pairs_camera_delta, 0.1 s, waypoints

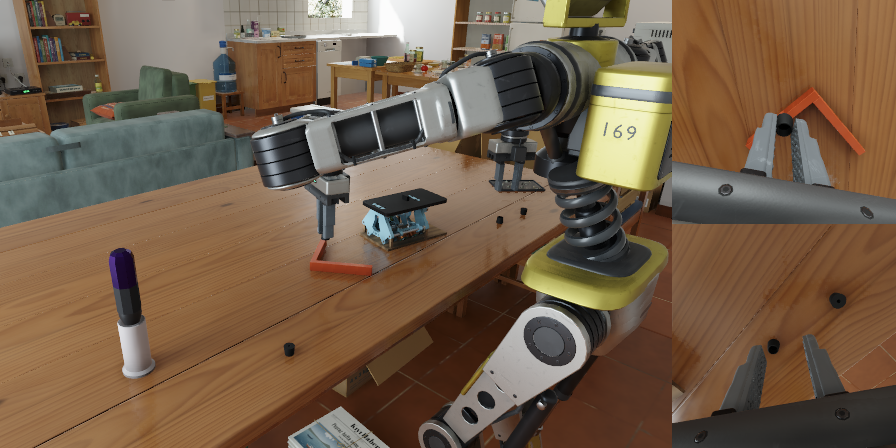R 447 -100 1374, -2 93 38, 98 -5 17, 36. L -21 12 1052, -2 92 39, -43 -35 83, 16. Base. Camera 520, 1 -92 -38

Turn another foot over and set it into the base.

R: position x=+50 y=+21 z=+30 rotation rx=-0.2 ry=+4.2 rz=+1.5 | L: position x=+30 y=-36 z=+61 rotation rx=-0.2 ry=-0.2 rz=+0.0 grip=-5 | base forward=+0 left=+0 turn_left=+0.0
